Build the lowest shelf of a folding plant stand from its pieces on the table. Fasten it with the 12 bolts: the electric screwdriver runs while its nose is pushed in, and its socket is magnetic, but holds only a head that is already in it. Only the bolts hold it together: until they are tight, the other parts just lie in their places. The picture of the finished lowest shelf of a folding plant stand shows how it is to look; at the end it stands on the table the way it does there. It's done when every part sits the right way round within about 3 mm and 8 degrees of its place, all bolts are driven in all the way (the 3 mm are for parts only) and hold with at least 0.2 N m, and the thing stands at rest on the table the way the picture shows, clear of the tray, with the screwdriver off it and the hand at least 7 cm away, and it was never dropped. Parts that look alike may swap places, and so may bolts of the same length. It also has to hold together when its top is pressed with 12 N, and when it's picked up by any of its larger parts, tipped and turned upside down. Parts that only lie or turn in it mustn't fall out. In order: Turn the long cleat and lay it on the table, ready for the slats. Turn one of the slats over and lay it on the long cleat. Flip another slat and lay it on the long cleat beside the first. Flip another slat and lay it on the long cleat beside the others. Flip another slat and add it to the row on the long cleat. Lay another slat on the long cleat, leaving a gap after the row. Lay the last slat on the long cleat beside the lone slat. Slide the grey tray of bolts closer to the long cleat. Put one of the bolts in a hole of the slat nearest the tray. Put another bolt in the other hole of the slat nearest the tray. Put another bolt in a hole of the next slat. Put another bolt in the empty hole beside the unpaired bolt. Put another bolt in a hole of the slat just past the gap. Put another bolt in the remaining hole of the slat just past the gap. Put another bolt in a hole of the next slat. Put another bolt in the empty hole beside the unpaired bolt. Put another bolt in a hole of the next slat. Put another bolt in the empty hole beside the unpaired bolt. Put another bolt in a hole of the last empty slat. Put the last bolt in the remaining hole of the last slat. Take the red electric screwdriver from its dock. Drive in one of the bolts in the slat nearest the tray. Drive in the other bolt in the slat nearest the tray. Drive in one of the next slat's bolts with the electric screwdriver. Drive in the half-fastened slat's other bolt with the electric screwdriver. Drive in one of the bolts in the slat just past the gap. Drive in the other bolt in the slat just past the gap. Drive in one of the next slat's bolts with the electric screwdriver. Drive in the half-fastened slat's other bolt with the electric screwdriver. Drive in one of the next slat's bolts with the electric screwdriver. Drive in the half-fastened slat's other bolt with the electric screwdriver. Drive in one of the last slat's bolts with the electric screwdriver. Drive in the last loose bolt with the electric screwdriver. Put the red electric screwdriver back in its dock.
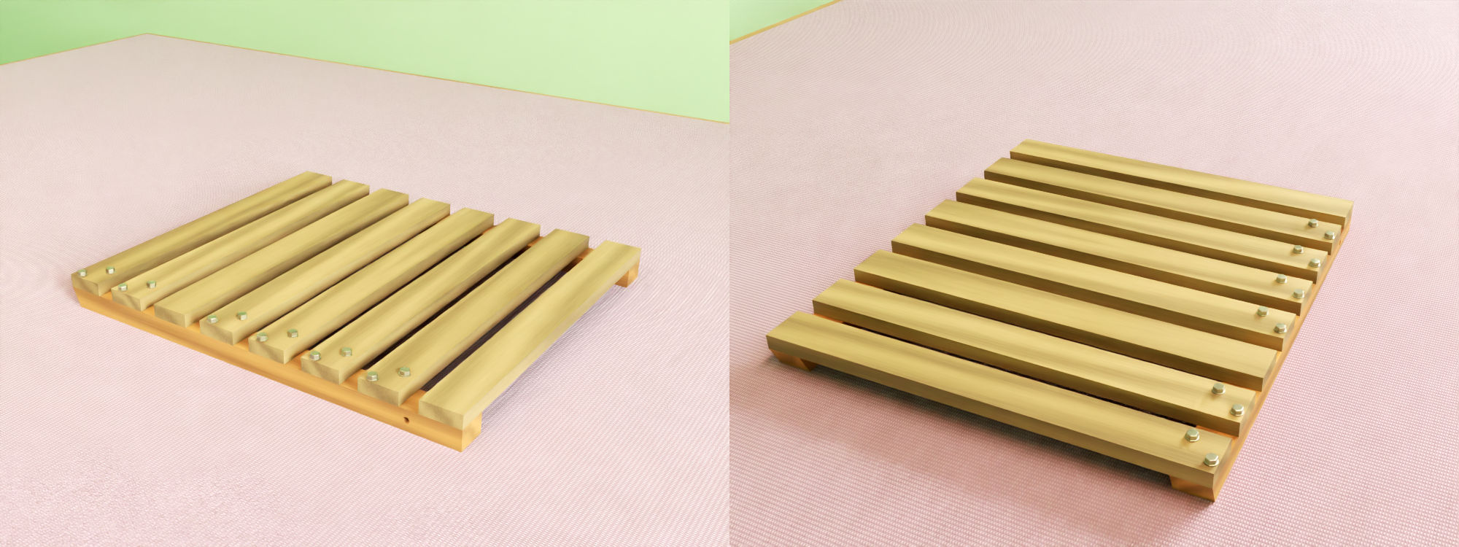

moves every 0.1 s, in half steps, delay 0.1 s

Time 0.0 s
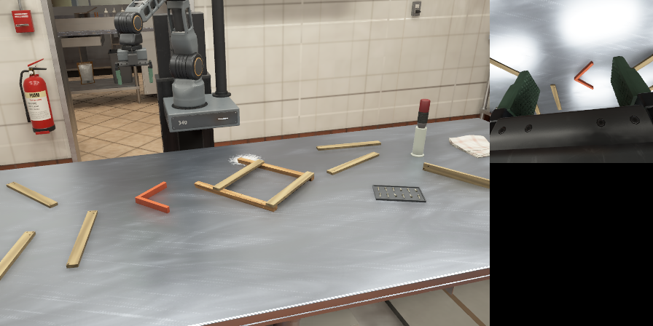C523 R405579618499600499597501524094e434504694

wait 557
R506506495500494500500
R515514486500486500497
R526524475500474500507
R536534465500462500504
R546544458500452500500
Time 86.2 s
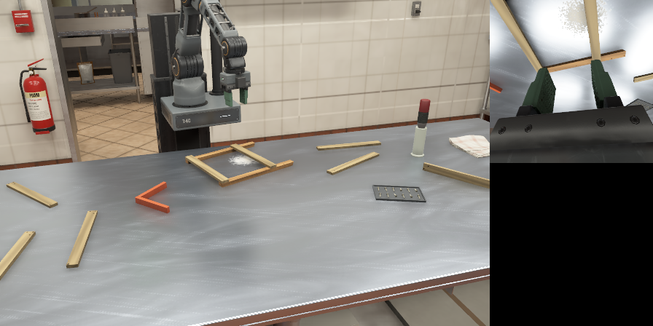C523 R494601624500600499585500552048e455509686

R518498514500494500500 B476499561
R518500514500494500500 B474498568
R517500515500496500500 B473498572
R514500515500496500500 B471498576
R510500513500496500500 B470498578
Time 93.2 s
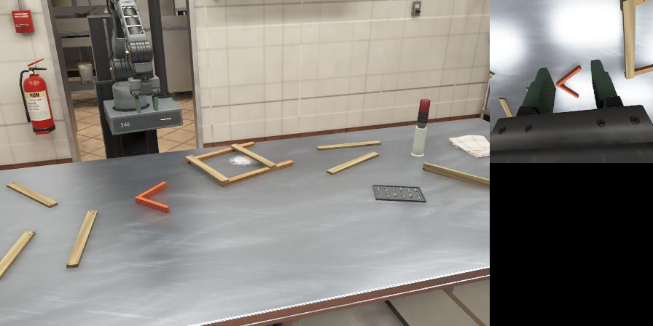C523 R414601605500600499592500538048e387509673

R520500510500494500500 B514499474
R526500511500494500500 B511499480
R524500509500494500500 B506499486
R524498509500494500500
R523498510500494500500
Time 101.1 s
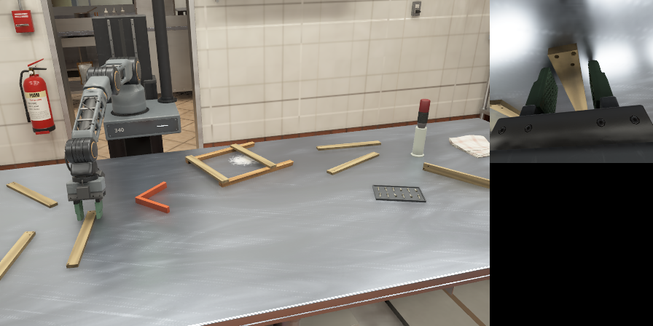C523 R385655519503598479599500513042e381574607

R500500500500500500460
R500500500500500500460
hold
R500500500500500500460
hold
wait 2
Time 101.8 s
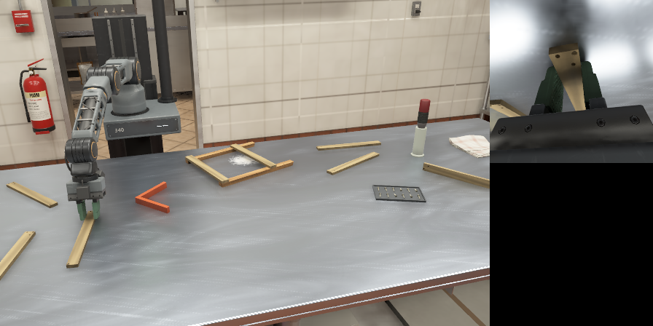C523 R385655519503598479599500513026e381574607

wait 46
R500496500
R500482500
R497464502
R493444510
R490440520
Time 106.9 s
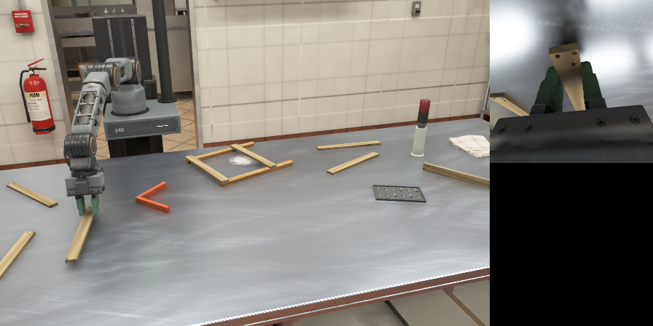C523 R385650519503598479599500513026e381571608

R485470529
R481508535
R485528527
R493528513
R498532504
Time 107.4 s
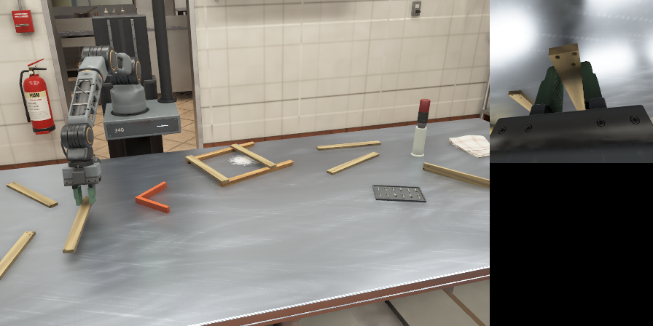C523 R381648526503598479599500513026e379558611

R500532500
R500528500
R500522500
R500512500
R500506500
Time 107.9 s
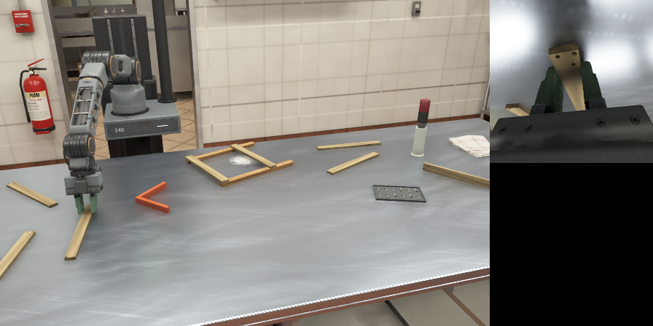C523 R381655526503598478599500513026e379562609

R500502500503500500500
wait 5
R500504500
R500506500500500500520
hold
hold
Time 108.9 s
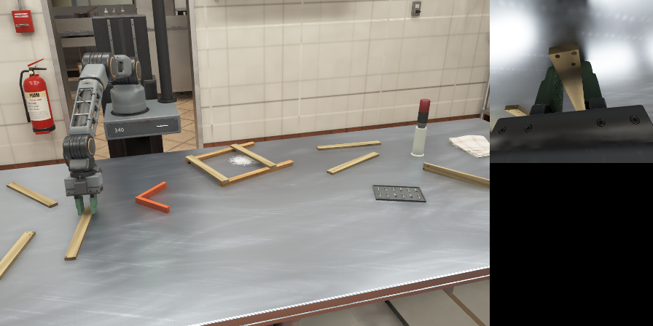C523 R381655526503598479599500513026e379563609

hold
hold
hold
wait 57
R500498500
R500484500
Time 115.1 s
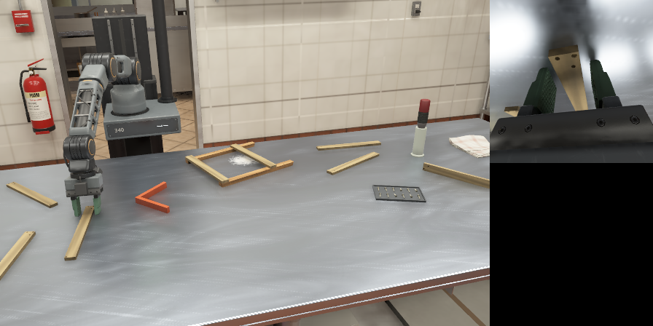C523 R381656526503598479599500513046e379563609

R500468503503500500508
R498460517514500502500
R494462532525500503514
R494474535528500504500
R496490531524500505500
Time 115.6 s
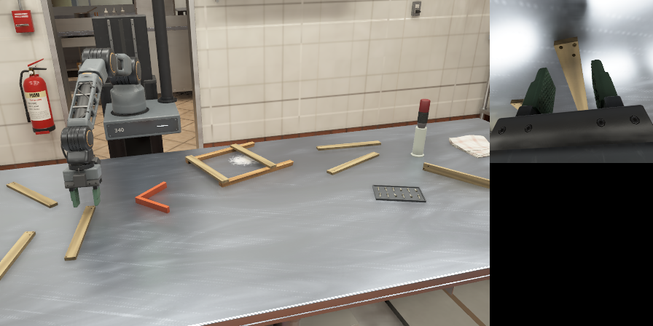C523 R380649530501599488599500513053e379559610

R498500517514500502500
hold
hold
R501500502
hold
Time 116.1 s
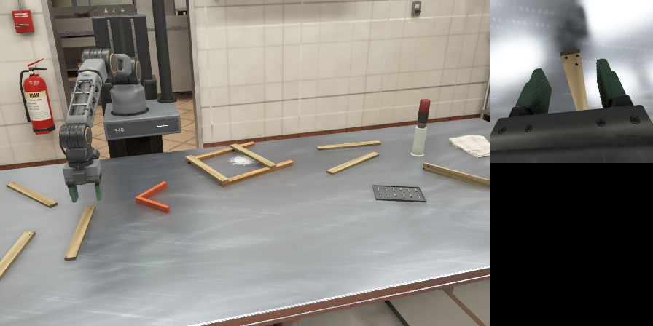C523 R380647533500600499599500513060e379560610

R500500500
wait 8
R500500500500500500497
R502510499500500500497
R502520499
R502528499500500500497
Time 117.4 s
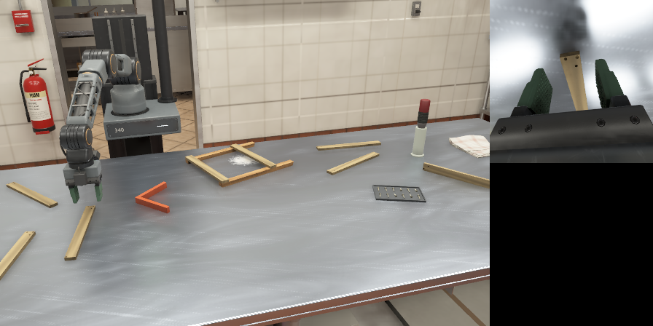C523 R380649534500600499599500513057e379561610

R500528500
R501530502500500500497
R501526502
R501516502500500500497
R500506500
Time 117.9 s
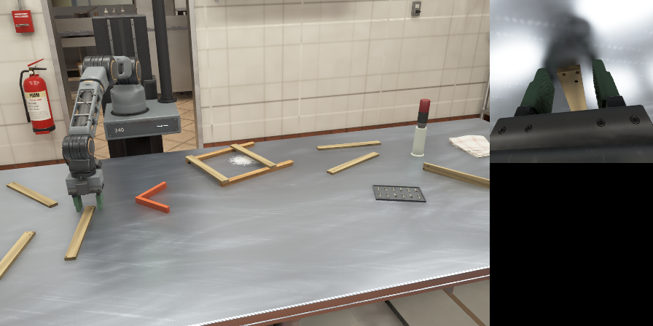C523 R380656534500600499599500513048e379566608

R500500500500500500497
hold
R500498500500500500497
hold
R500500500500500500497
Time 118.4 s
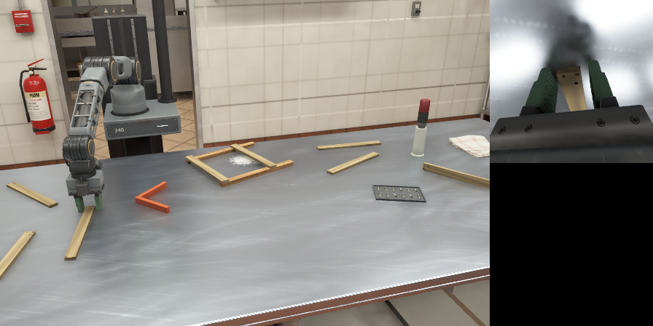C523 R380656534500600499599500513042e379566608

hold
R500500500500500500497
hold
R500500500500500500497
hold
